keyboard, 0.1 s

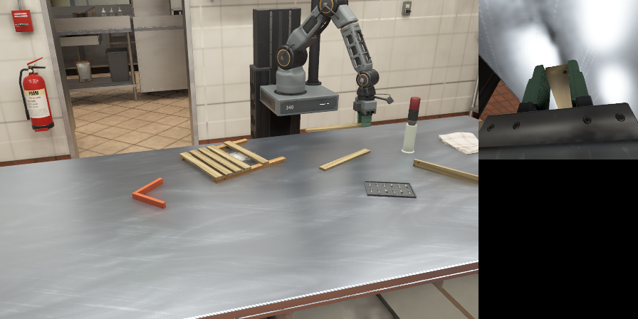R 517 570 1693, 1 100 -1, 18 -1 -98, 27. Base. Camera 638, -1 40 92, 100 2 0

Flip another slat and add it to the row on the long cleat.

> d1 r7 l1 x3
